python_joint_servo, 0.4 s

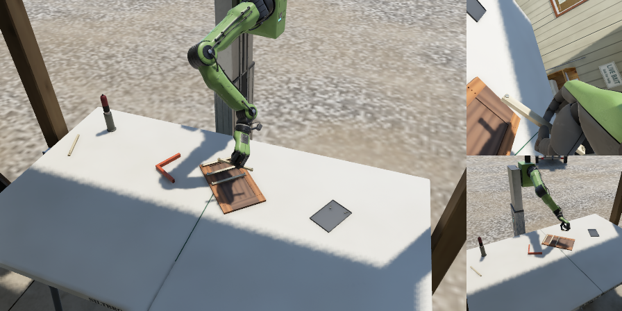R joints -54 76 103 -68 97, 219 -618 149, -28 -45 -85, 67 -72 16, 1, tips 18 35 106, 19 56 108, 7 44 64, -10 42 57. Torso joints 819. Base. Camera 778 -1634 1197, -37 67 -65, 88 48 -1
arm.servo_j([-0.950, 1.330, 1.803, -1.184, 1.701])
arm.gripper.move(0.001)
arm.move_thumb(0.018, 0.035, 0.106)
arm.move_index(0.019, 0.056, 0.108)
arm.move_middle(0.007, 0.044, 0.064)
arm.move_ring(-0.010, 0.042, 0.057)
torso.move(0.819)
base.move(0.000, 0.000, 0.000)

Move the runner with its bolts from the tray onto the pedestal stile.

arm.servo_j([-0.914, 1.249, 1.660, -0.871, 1.619])
arm.gripper.move(0.000)
arm.move_thumb(0.019, 0.038, 0.105)
arm.move_index(0.020, 0.051, 0.105)
arm.move_ring(-0.010, 0.041, 0.058)
